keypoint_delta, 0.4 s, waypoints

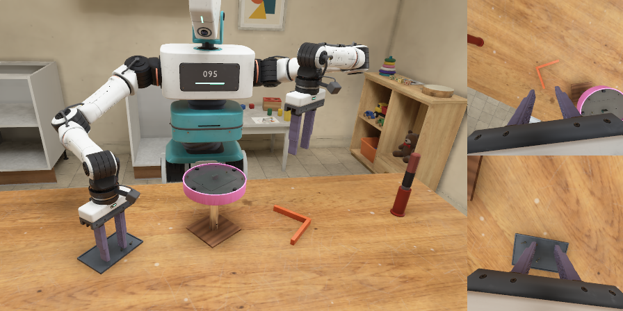R -297 627 679, 0 100 1, -49 1 -87, 48. L 207 387 866, 0 100 0, -70 0 -72, 52. Base. Camera 655, 2 44 90, 100 -4 0

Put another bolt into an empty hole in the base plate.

R498485503477499483518500522 L500500500500500500500500500 B500500500
